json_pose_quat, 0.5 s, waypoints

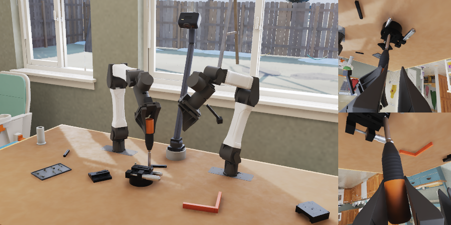R 292 1 228, 43 56 -71, -79 62 1, 36. L 259 149 258, 25 -60 -76, 92 39 -1, 24. Camera 1555 667 728, -87 -40 -28, -42 91 2
{"right": {"position": [0.292, 0.001, 0.228], "rotation": [0.339, -0.404, 0.833, 0.169], "gripper": 0.036}, "left": {"position": [0.259, 0.149, 0.258], "rotation": [0.289, 0.515, 0.783, -0.195], "gripper": 0.024}}

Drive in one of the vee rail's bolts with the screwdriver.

{"right": {"gripper": 0.026}, "left": {"position": [0.259, 0.149, 0.257]}}
